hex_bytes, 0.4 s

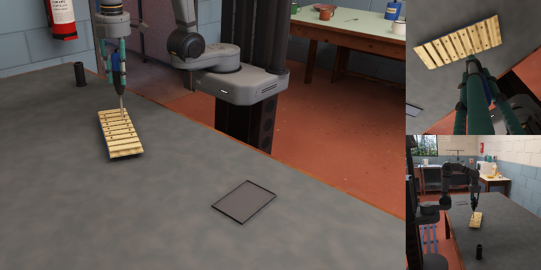R -260 427 1119, 0 100 0, -69 0 73, 34. Base. Camera 612, 1 49 87, 100 -1 0

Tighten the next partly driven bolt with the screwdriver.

7D67C782781280F883D75800800800
